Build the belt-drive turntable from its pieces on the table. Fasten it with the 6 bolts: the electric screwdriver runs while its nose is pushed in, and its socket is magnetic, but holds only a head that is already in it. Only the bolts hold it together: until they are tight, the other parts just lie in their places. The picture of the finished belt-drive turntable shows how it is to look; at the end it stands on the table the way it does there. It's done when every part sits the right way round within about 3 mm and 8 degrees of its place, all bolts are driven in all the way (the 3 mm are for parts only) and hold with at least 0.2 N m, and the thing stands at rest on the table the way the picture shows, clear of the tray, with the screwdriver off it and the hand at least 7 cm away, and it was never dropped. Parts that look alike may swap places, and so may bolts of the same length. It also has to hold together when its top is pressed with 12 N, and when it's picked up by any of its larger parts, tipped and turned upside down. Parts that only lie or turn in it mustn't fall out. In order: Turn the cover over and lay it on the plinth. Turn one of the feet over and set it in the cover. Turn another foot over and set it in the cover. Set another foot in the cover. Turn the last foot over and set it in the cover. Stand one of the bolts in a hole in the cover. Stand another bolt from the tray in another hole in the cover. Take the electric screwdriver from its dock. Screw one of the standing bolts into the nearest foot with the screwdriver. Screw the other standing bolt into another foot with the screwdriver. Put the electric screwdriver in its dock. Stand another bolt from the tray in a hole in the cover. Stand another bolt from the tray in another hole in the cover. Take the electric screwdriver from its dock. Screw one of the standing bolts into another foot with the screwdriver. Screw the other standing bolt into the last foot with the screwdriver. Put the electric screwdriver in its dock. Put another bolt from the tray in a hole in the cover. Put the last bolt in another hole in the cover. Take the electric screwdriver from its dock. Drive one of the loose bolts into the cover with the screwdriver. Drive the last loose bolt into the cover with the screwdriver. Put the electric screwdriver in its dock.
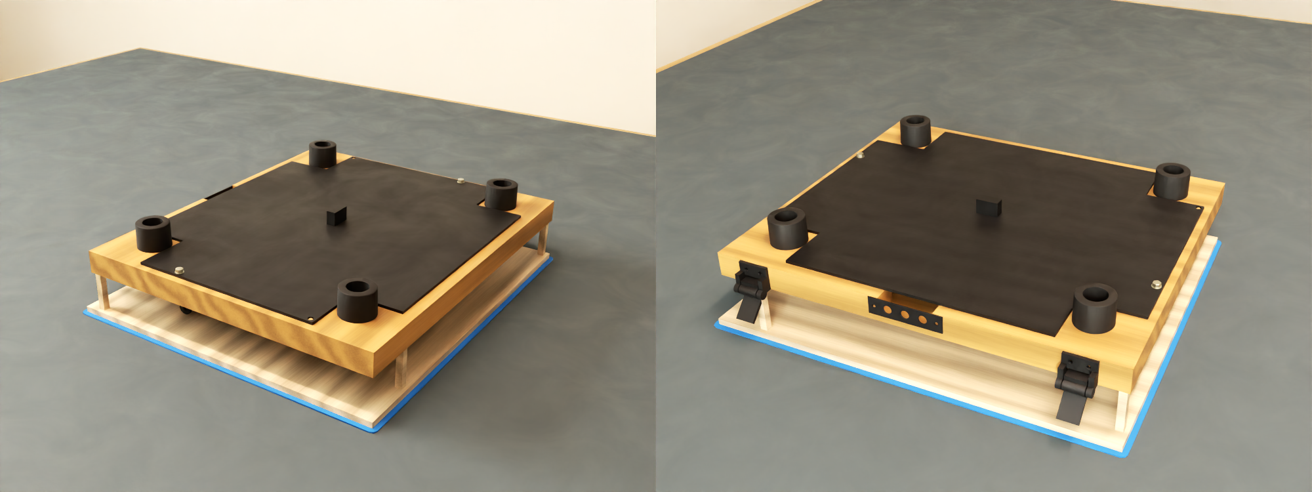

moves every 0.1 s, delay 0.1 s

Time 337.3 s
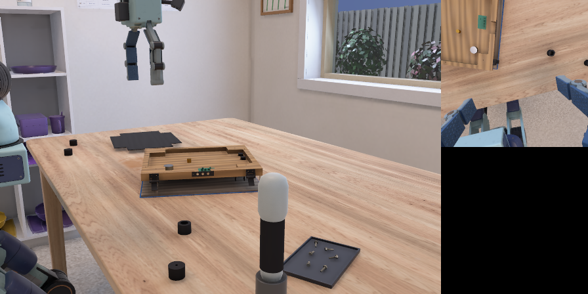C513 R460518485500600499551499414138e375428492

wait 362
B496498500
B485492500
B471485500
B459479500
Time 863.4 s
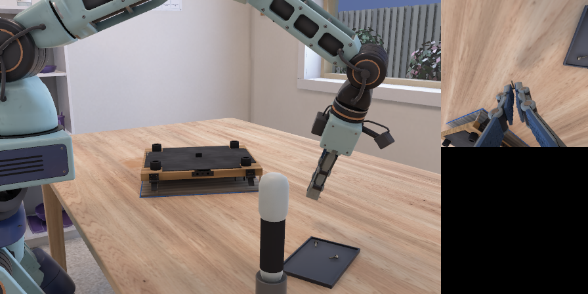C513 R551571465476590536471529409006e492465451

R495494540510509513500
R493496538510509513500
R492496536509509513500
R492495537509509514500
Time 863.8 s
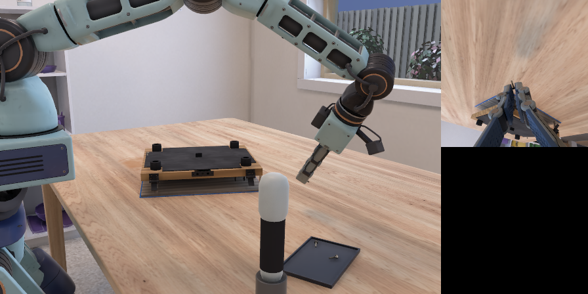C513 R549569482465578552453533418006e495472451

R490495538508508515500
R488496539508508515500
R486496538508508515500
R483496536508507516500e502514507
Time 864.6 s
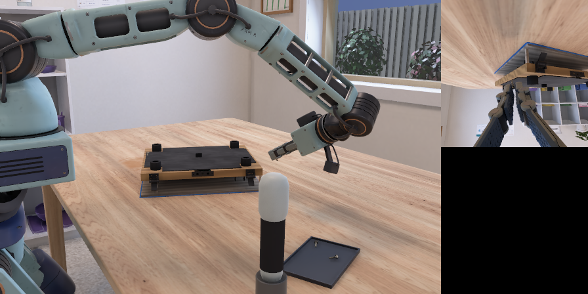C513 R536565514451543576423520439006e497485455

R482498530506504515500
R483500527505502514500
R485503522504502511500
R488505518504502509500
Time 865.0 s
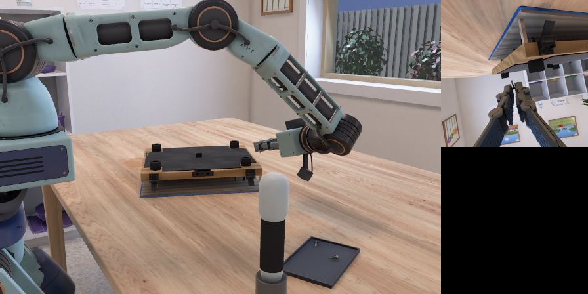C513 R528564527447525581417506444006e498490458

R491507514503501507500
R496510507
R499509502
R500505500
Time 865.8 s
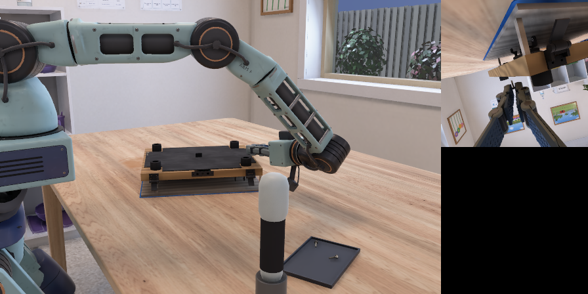C513 R524569533447516583416500446006e498497459

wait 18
R501500500
R503501499
R503502499
R502502499
R501502500
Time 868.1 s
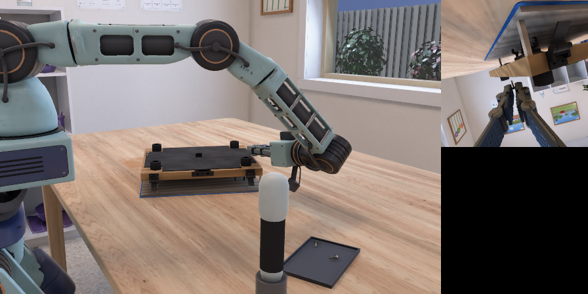C513 R525569533447516583416500446006e498499459

R500502500
R500502500
hold
R500501500
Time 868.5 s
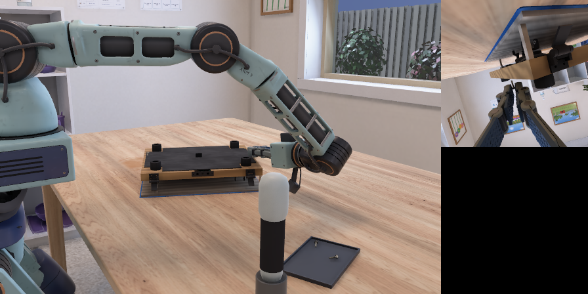C513 R525570533447516583416500446006e498500459

R500502500
hold
hold
R500501500
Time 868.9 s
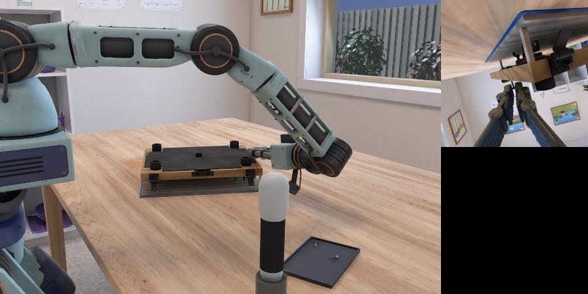C513 R525571533447516583416500446006e498500459

R500502499
R500502499
R500503499
hold
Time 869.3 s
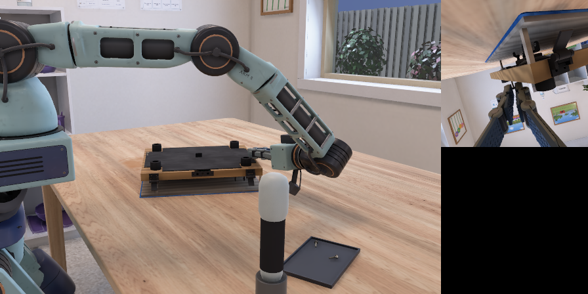C513 R525571533447516583416501446006e498501459

R500500500500500500500
hold
hold
hold
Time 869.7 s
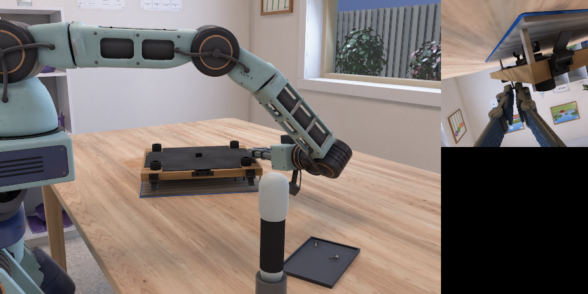C513 R525571533447515583416501446006e498501459

hold
hold
hold
hold
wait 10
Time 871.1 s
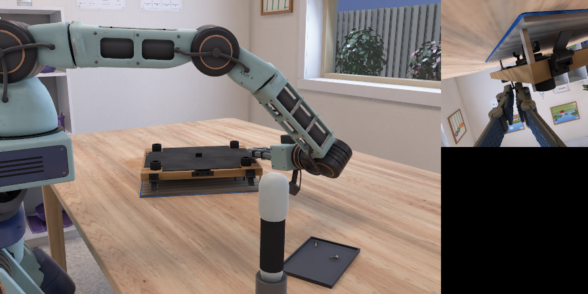C513 R525571533447516583416501446006e498501459

hold
hold
hold
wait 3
R500501500
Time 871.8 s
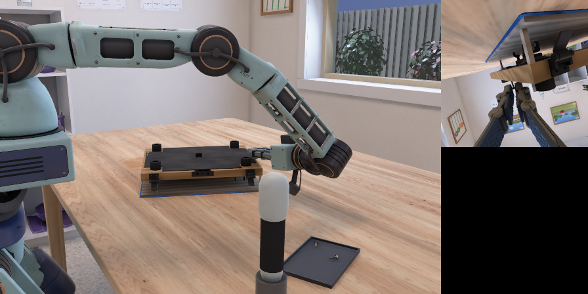C513 R525571533447516583416501446006e498501459

hold
R499502500
hold
R500500500
hold
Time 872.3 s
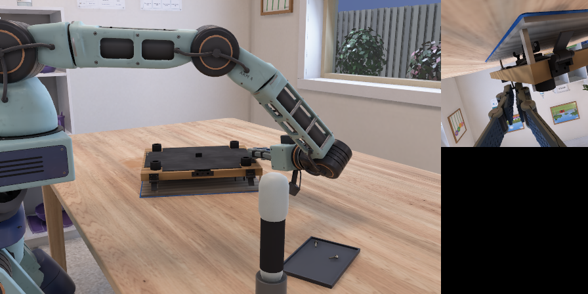C513 R525571533447515583416501446006e498501459

hold
hold
hold
hold
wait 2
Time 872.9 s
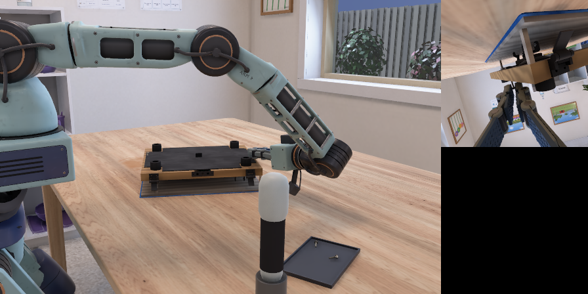C513 R525571533447516583416501446006e498501459

hold
hold
hold
hold
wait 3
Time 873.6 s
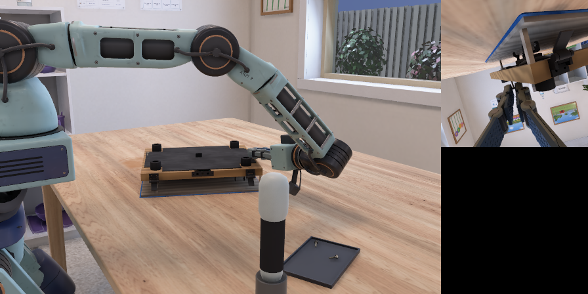C513 R525571533447516583416501446006e498501459

hold
hold
hold
hold
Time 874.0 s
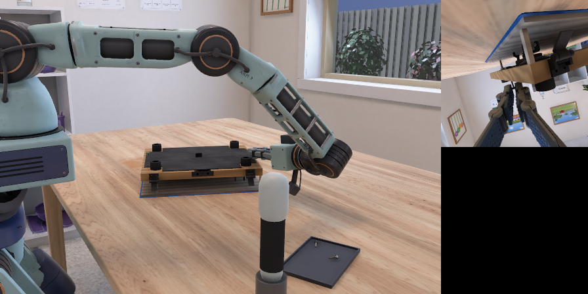C513 R525571533447516583416501446006e498501459

hold
hold
hold
hold
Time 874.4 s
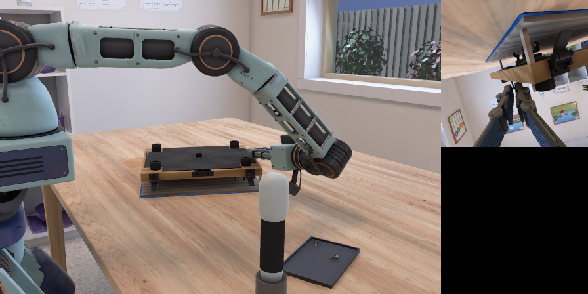C513 R525571533447516583416501446006e498501459

R499500500
R499499500
R500497500
R500495501
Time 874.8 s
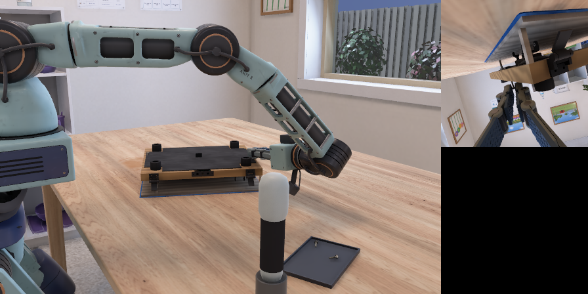C513 R525571533447516583416501446006e498500459

R500494501
hold
hold
hold
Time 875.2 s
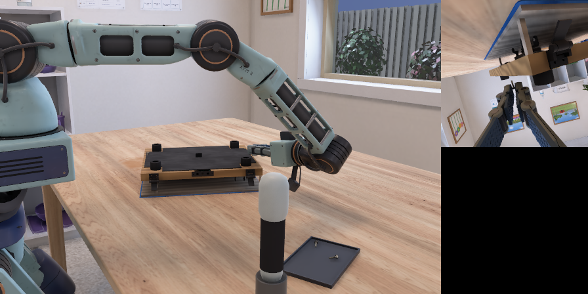C513 R525569533447516583416501446006e498498459

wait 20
R499501501
R499502501
R500502500
R501502500
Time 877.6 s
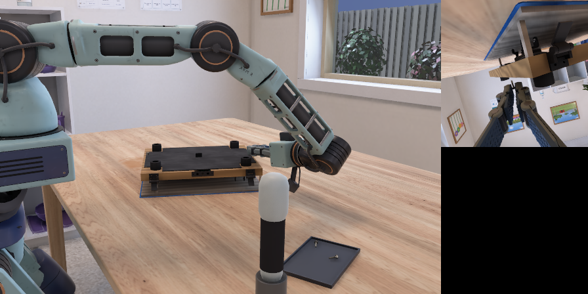C513 R525569533447516583416501446006e498499459

R501502500
R500502500
hold
R500501500
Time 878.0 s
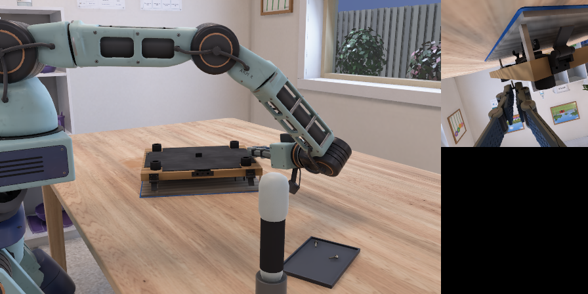C513 R525570533447516583416501446006e498500459

R500501500
R500502500
R500502499
R500502499
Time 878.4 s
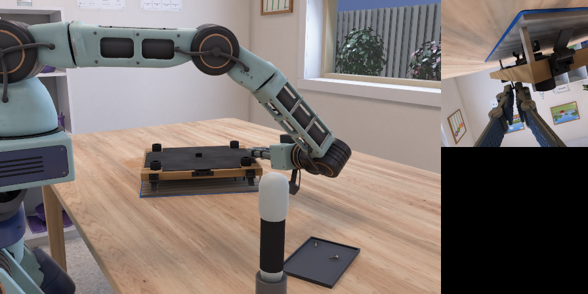C513 R525571533447516583416501446006e498500459

R500503500
R500503500499500500500
R500500500500500500500
hold
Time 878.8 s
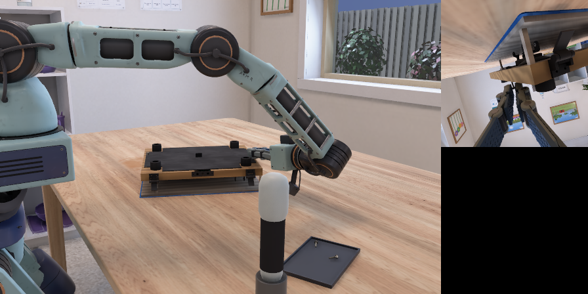C513 R525571533447515583416501446006e498501459

hold
R500500500499500500500
hold
hold
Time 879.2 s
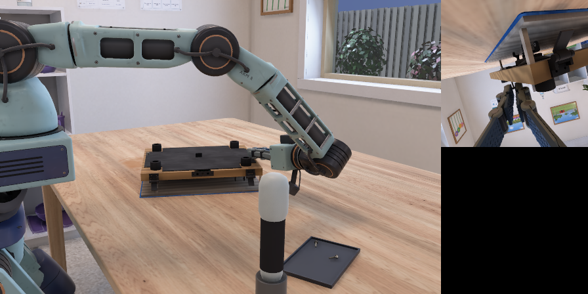C513 R525571533447516583416500446006e498501459

hold
hold
hold
hold
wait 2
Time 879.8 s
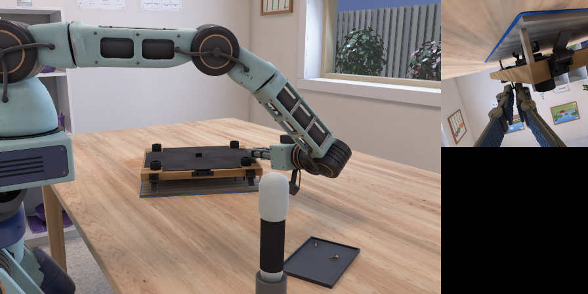C513 R525571533447516583416500446006e498501459

hold
hold
hold
hold
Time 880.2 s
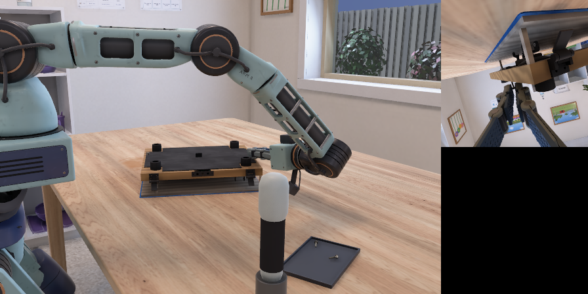C513 R525571533447516583416500446006e498501459

hold
hold
hold
hold
hold
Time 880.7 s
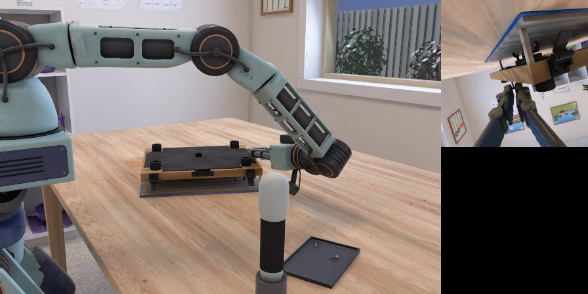C513 R525571533447516583416500446006e498501459

hold
hold
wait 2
R500501500
hold
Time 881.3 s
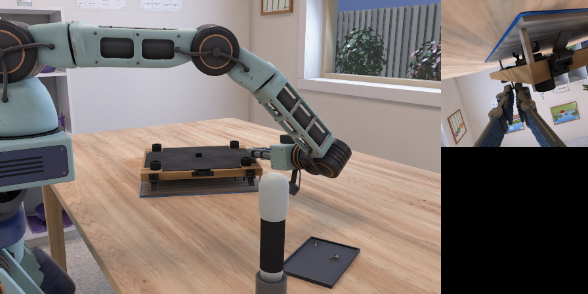C513 R525571533447516583416500446006e498501459

R499502500
hold
R500500500
hold
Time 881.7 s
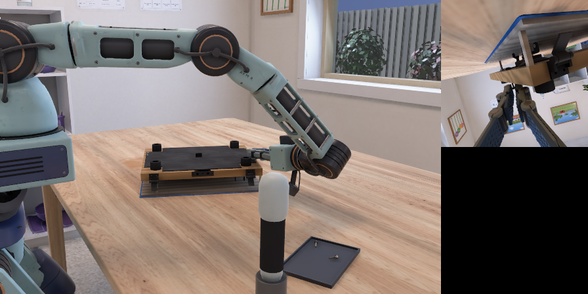C513 R525571533447516583416500446006e498501459

hold
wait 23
R500499500
R500497500
R501495501
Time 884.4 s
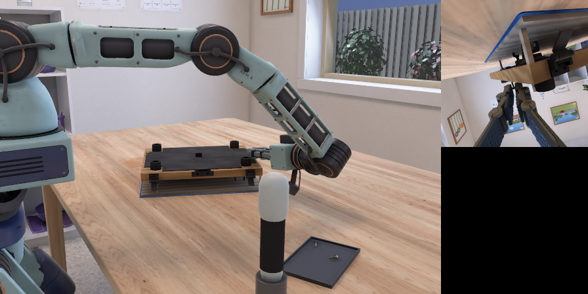C513 R525571533447516583416500446006e498500459

R501495500
R500496500
R500499500
hold
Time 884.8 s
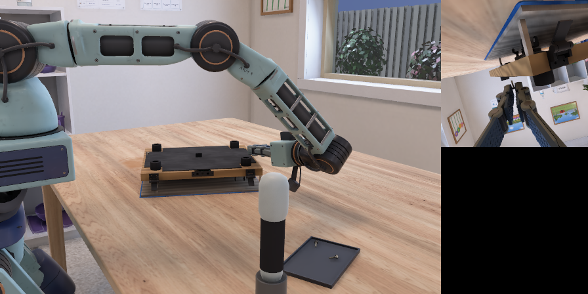C513 R525569533447516583416500446006e498499459

hold
hold
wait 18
R499501499
hold
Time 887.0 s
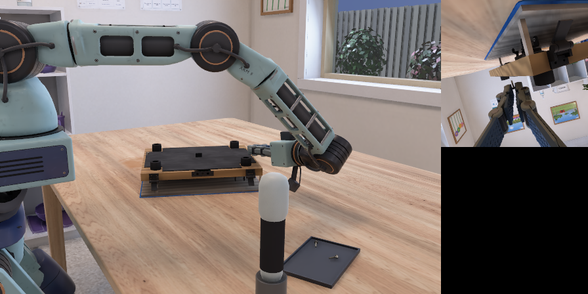C513 R525569533447516583416500446006e498499459

R500502499
R500502499
hold
R500501500
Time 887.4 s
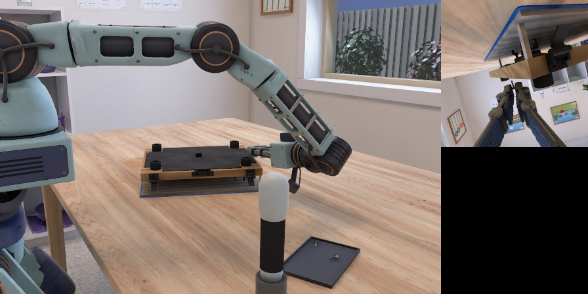C513 R525570533447516583416500446006e498499459

hold
R500501500
R499501500
hold
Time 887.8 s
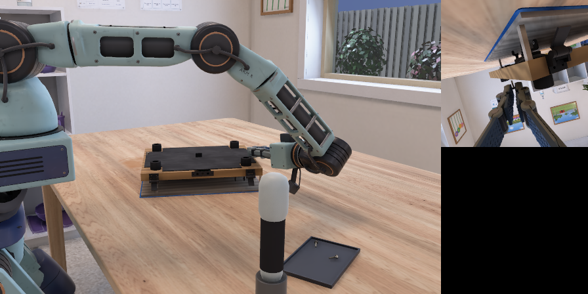C513 R525570533447516583416500446006e498500459

R499501501
R500502501
R500503500
R500503499
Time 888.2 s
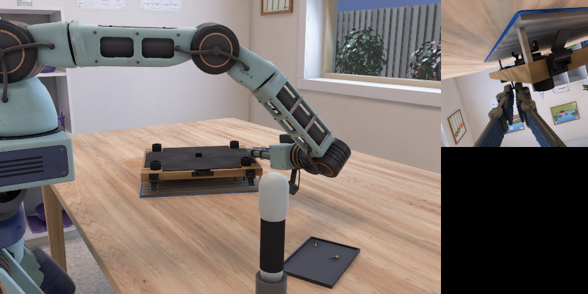C513 R525571533447516583416500446006e498500459

R500503499
hold
R500500500
hold
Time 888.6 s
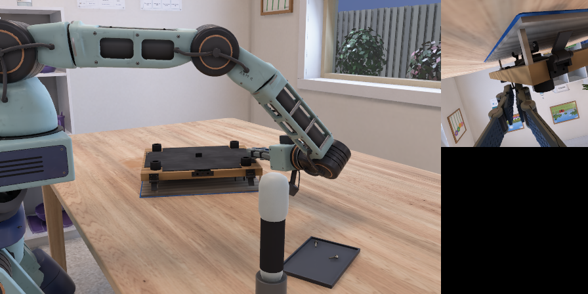C513 R525571533447515583416501446006e498501459

hold
hold
hold
hold
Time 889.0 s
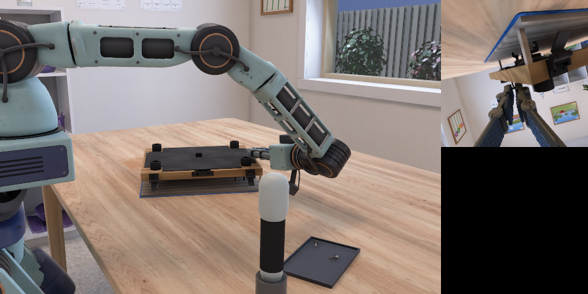C513 R525571533447516583416500446006e498500459

hold
hold
hold
hold
